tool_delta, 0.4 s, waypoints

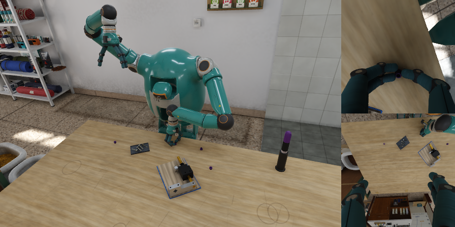R -323 364 1085, -10 96 -24, 92 0 -38, 126, tips 0 -75 146, 12 74 147, -12 74 147. L -55 902 1095, -3 100 -2, 79 4 61, 8, tips 0 15 130, 12 -8 131, -12 -12 132. Base. Camera 906, -5 53 85, 100 9 0

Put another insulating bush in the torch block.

R500500500 L500500500500500500492t500497498i500501499m500503498 B500500500
